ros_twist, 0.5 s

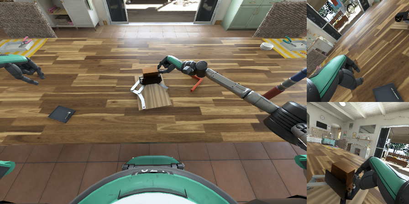R 612 -45 114, 14 68 -72, 74 41 53, 0, tips 16 36 124, 16 57 126, 7 45 63, -10 43 56, -22 42 51. L 463 489 193, 0 1 -100, -99 16 0, 9, tips 15 -30 125, 15 -64 126, 6 -44 74, -10 -40 66, -21 -39 60. Base. Head -1 49. Camera 137 -1 507, 54 -1 -84, -1 -100 0

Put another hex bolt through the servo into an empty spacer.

right_twist: {linear: {x: -0.001, y: 0.000, z: -0.005}, angular: {x: 0.00, y: 0.00, z: 0.00}}
right_gripper: {position: 0.000}
right_thumb: {thumb_x: 0.000, thumb_y: 0.000, thumb_z: 0.000}
right_index: {index_x: 0.000, index_y: 0.000, index_z: 0.000}
right_middle: {middle_x: 0.000, middle_y: 0.000, middle_z: 0.000}
right_ring: {ring_x: 0.000, ring_y: 0.000, ring_z: 0.000}
right_little: {little_x: 0.000, little_y: 0.000, little_z: 0.000}
left_twist: {linear: {x: 0.000, y: 0.000, z: 0.000}, angular: {x: 0.00, y: 0.00, z: 0.00}}
left_gripper: {position: 0.009}
left_thumb: {thumb_x: 0.000, thumb_y: 0.000, thumb_z: 0.000}
left_index: {index_x: 0.000, index_y: 0.000, index_z: 0.000}
left_middle: {middle_x: 0.000, middle_y: 0.000, middle_z: 0.000}
left_ring: {ring_x: 0.000, ring_y: 0.000, ring_z: 0.000}
left_little: {little_x: 0.000, little_y: 0.000, little_z: 0.000}
cmd_vel: {linear: {x: 0.000, y: 0.000}, angular: {z: 0.000}}
head: {pan: 0.00, tilt: 0.00}
